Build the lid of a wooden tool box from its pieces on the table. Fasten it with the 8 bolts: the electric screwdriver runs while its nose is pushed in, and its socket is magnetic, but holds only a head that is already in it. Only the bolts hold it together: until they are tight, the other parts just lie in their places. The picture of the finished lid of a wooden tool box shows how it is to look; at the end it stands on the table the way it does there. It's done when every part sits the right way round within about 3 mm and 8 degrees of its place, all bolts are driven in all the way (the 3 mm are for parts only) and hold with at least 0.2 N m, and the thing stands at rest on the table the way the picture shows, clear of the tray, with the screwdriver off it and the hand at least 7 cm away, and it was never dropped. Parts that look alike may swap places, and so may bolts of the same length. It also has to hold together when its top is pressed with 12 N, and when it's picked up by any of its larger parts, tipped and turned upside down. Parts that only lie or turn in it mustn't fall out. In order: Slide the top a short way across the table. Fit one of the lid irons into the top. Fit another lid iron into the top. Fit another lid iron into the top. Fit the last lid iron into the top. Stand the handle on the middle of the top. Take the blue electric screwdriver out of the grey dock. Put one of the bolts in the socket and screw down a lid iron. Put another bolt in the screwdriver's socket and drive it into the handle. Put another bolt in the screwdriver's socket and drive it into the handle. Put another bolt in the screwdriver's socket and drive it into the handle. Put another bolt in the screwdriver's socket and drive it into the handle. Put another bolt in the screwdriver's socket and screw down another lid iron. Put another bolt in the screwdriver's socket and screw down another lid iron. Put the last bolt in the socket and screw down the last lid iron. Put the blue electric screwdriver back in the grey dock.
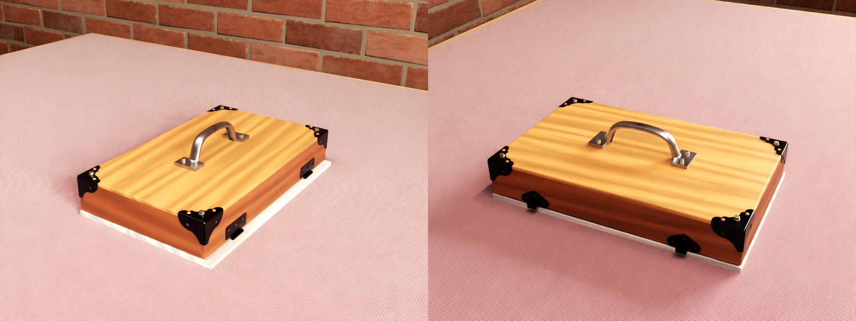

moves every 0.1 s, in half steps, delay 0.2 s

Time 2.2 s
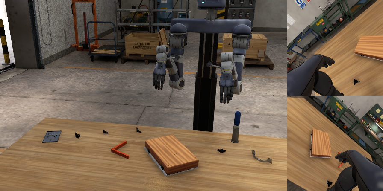C520 R528650703500600500479500402096t515488623i521606624m504606625r487607622l472604602e559664756 L611649641500600500521500598096t515512623i521394624m504394625r487393622l472396602e648656706

R501498501 L501498501
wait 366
R500500503 L500500503
R500506503e501506501 L500506503
R501516501e501516501 L501516501e500518500
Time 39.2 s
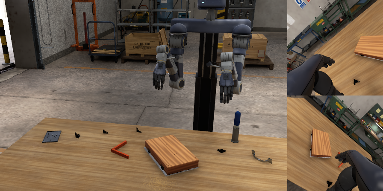C520 R528650703500600500479500402096t515488623i521606624m504606625r487607622l472604602e559664756 L611649641500600500521500598096t515512623i521394624m504394625r487393622l472396602e647656706

R503528503e499530499 L503528503e500530500
R501540501e497542497 L503540503e500542497
R501548501e498552496 L501548501e500552497
R501556501e497560495 L500556500e498560496
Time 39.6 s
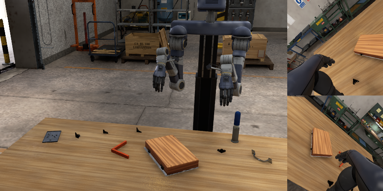C520 R528656703500600500479500402096t515488623i521606624m504606625r487607622l472604602e559670756 L611655641500600500521500598096t515512623i521394624m504394625r487393622l472396602e648662706

R500564503e497570495 L500562503e498568496
R502568504e492580491 L502568504e495576493
R504570504e486590485 L503568503e492584488
R504570504e479600479 L501566501e489588479
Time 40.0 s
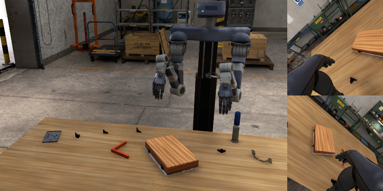C520 R528670703501600502480502402096t515488623i521606624m504606625r487607622l472604602e562680758 L611669641501600501521499598096t515512623i521394624m504394625r487393622l472396602e649673708

R504568504e474606475 L501562501e486592474
R504564504e471608469 L502556504e484592470
R503558505e468606466 L502548504e482588466
R505544507e467600465 L503536503e481580464
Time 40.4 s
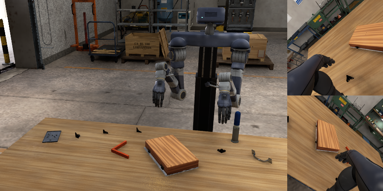C520 R528683703502600503480504402096t515488623i521606624m504606625r487607622l472604602e563690760 L611683641501600501521499598096t515512623i521394624m504394625r487393622l472396602e650684710

R506530505e465586464 L503522503e479568463
R506516505e465568464 L502510504e482550466
Re467548468 Le487534472
hold
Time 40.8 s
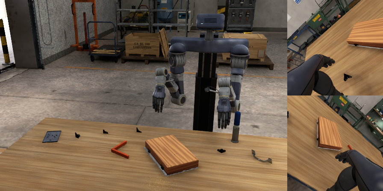C520 R528691703502600502480502402096t515488623i521606624m504606625r487607622l472604602e563700759 L611688641500600501521499598096t515512623i521394624m504394625r487393622l472396602e649693708

hold
hold
hold
hold
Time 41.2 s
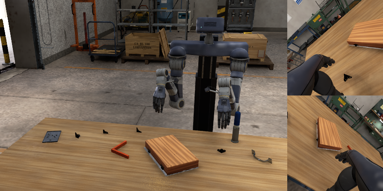C520 R528689703500600500479500402096t515488623i521606624m504606625r487607622l472604602e559703756 L611688641500600500521500598096t515512623i521394624m504394625r487393622l472396602e648695706

hold
hold
hold
hold
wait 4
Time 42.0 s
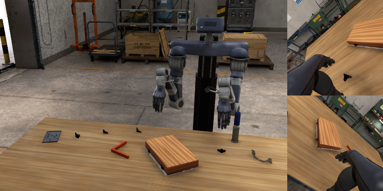C520 R528690703500600500479500402096t515488623i521606624m504606625r487607622l472604602e559703756 L611688641500600500521500598096t515512623i521394624m504394625r487393622l472396602e648695706

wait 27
B501496494
B504487480
B507475463
B510465449
B511459440
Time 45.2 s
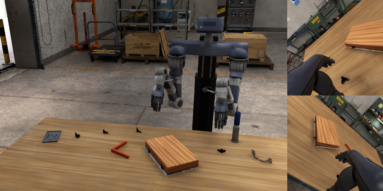C520 R520689708499600500474500404096t515488623i521606624m504606625r487607622l472604602e553703759 L599688641499600500527500596096t515512623i521394624m504394625r487393622l472396602e638695704

L495498503 B512456436
B511457437
B510462443
B508470455
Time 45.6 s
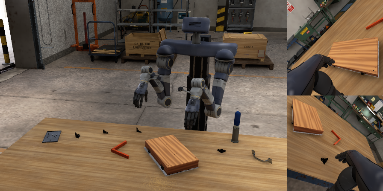C520 R490690726500600500456500410096t515488623i521606624m504606625r487607622l472604602e533703770 L555688646501600500544499590096t515512623i521394624m504394625r487393622l472396602e607695700

B505481470
B502492487
hold
hold
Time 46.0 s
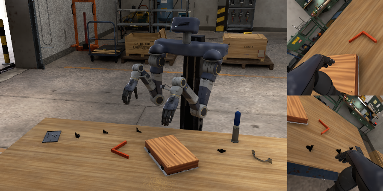C520 R477690739501600500447500415096t515488623i521606624m504606625r487607622l472604602e525703778 L533688652501600500553499585096t515512623i521394624m504394625r487393622l472396602e591695701

hold
hold
hold
hold
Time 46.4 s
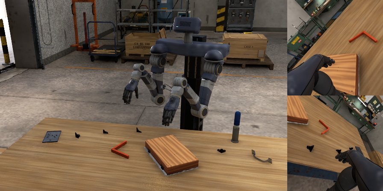C520 R478690738500600500448500415096t515488623i521606624m504606625r487607622l472604602e525703778 L535688652500600500553500585096t515512623i521394624m504394625r487393622l472396602e591695701

hold
hold
hold
hold
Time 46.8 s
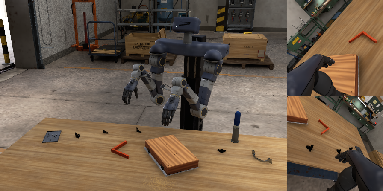C520 R478690738500600500447500415096t515488623i521606624m504606625r487607622l472604602e525703778 L535688652500600500553500585096t515512623i521394624m504394625r487393622l472396602e591695701

hold
Lt511492502i500503501m500501500
Lt543466499i501512498m500505498r500505500l500502501
Lt558434483i501524491m501515493r500515496l499512503
Lt542413462i502519483m501517490r499522491l498527499
Lt510424458i501513483m501513490r499521486l497533490
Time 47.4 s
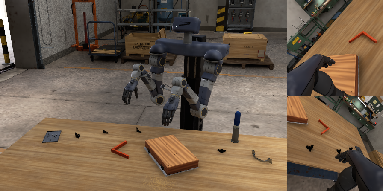C520 R478690738500600500447500415096t515488623i521606624m504606625r487607622l472604602e525703778 L535688652500600500553500585079t543494625i521404625m504398624r488396622l472397603e591695701

Lt492454472i501501491r499511490l498522486
Li500499496m500503496l498508489
Lt493493496i500498498m500502498r500502497
Lt496497499i500500498
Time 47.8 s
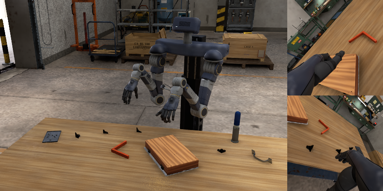C520 R478690738500600500447500415096t515488623i521606624m504606625r487607622l472604602e525703778 L535688652500600500553500585000t569409583i523420607m505414613r487420608l470432594e591695701

Lt498498499
hold
hold
hold
L502502491499498501500
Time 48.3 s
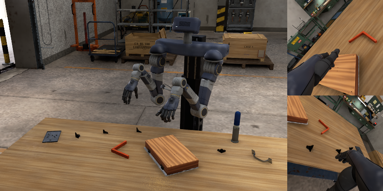C520 R478690738500600500447500415096t515488623i521606624m504606625r487607622l472604602e525703778 L535688652500600500553500585000t565404580i523420605m505416612r487422606l468431591e591695701

L506510476496492504500
L509516457492488506500
L511522443491484508500
L513526431489480509500
L514528421485478511500
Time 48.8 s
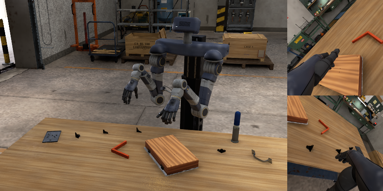C520 R478690738500600500447500415096t515488623i521606624m504606625r487607622l472604602e525703778 L535691645497600496547505588000t565404580i523420605m505416612r487422606l468431591e594696702

L514532416482476511500
L515534411482476511500
L513534410481476510500
L513534410481474510500
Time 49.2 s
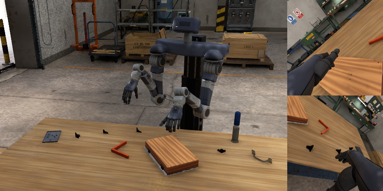C520 R478690738500600500447500415096t515488623i521606624m504606625r487607622l472604602e525703778 L538698626492599485531517594000t565404580i523420605m505416612r487422606l468431591e597697702

L513534410481474510500
L513536410479474508500
L513536413479474505500
L513534413479476505500
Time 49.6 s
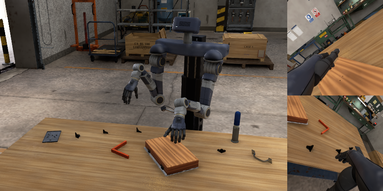C520 R478690738500600500447500415096t515488623i521606624m504606625r487607622l472604602e525703778 L541706603490594468509533594000t565404580i523420605m505416612r487422606l468431591e596697700

L512532414479476505500
L510532420480478504500
L506536439485482502500
L504544463490490502500
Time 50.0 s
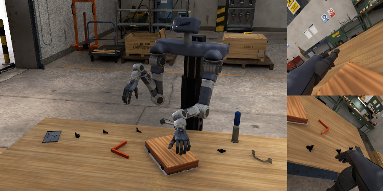C520 R478690738500600500447500415096t515488623i521606624m504606625r487607622l472604602e525703778 L544713586493589456493544590000t565404580i523420605m505416612r487422606l468431591e592693694

L502548483494496500500
L501546496497498500500
L500538500
L501532501
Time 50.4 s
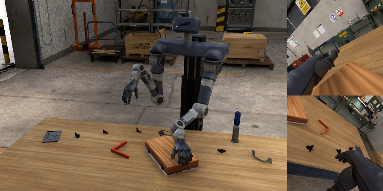C520 R478690738500600500447500415096t515488623i521606624m504606625r487607622l472604602e525703778 L544723578496587450487549586000t565404580i523420605m505416612r487422606l468431591e591690690

L501520501
hold
L501500501
hold
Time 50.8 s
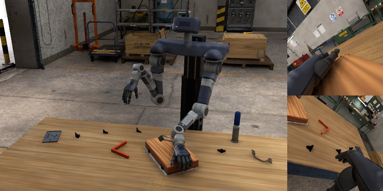C520 R478690738500600500447500415096t515488623i521606624m504606625r487607622l472604602e525703778 L544729578496586450487549586000t565404580i523420605m505416612r487422606l468431591e591690690

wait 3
L499498507
L496498513
L493498520
L489498528
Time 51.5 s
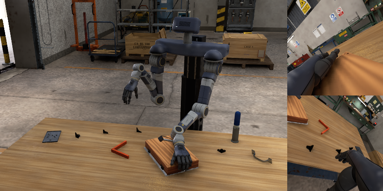C520 R478690738500600500447500415096t515488623i521606624m504606625r487607622l472604602e525703778 L544729579496586450487549586000t565404580i523420605m505416612r487422606l468431591e591691690

L486498533
L481498542
L479496548l501503499
L479496551i500503499
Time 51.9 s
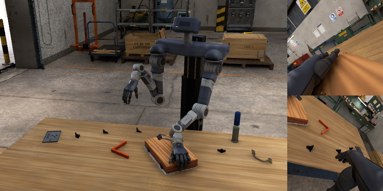C520 R478690738500600500448500415096t515488623i521606624m504606625r487607622l472604602e525703777 L542729585496587450486549586000t565404580i523418605m505416612r487422606l468429592e591693694

L480496549
L484498545i500503499l501503499
L484498539
L485498535i501503499l501503499
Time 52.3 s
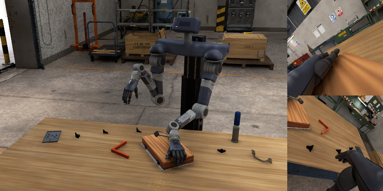C520 R478690738500600500447500415096t515488623i521606624m504606625r487607622l472604602e525703778 L538729594496587450486549586000t565404580i523418605m505416612r487422606l468430591e592695699

L486498531
L489498528i500503499l500503499
L491498522
L492498517
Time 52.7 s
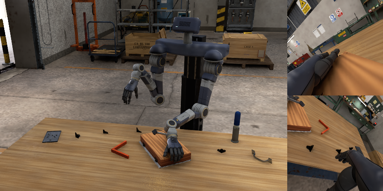C520 R478690738500600500447500415096t515488623i521606624m504606625r487607622l472604602e525703778 L536729600496587450486549586000t565404580i524419605m505416612r487422606l469431591e593696702

hold
L499498507i500502500
hold
L499498504
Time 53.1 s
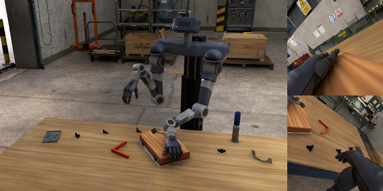C520 R478690738500600500447500415096t515488623i521606624m504606625r487607622l472604602e525703778 L535729602496587450486549586000t565404580i523420605m505416612r487422606l468432591e593697703

Li500501500l500501500
hold
L500496500
L504492493l500500499
L505480488
L505460491i500499500l500499500
L503446497
L501444501
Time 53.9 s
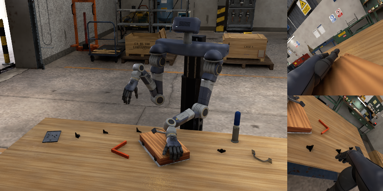C520 R478690738500600500447500415096t515488623i521606624m504606625r487607622l472604602e525703778 L535726600496586450487549586000t565404580i523421605m505416612r487422606l468432590e593696702

L501452501i500499500
L501462501
L501474501
hold
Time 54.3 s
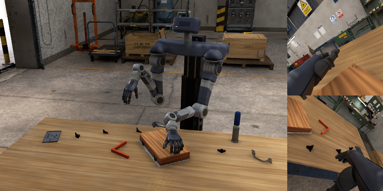C520 R478690738500600500447500415096t515488623i521606624m504606625r487607622l472604602e525703778 L535715600496586450487549586000t565404580i523420605m505416612r487422606l468432591e592696702

L503496500
hold
hold
hold
hold
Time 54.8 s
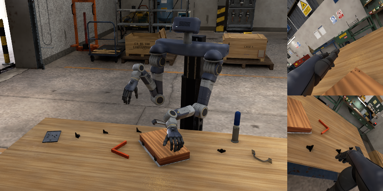C520 R478690738500600500447500415096t515488623i521606624m504606625r487607622l472604602e525703778 L536713600496586450487549586000t565404580i523420605m505416612r487422606l468432591e592696701

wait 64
B501499499
B504493494
B509483484
B515471473
B521461464
B525453457
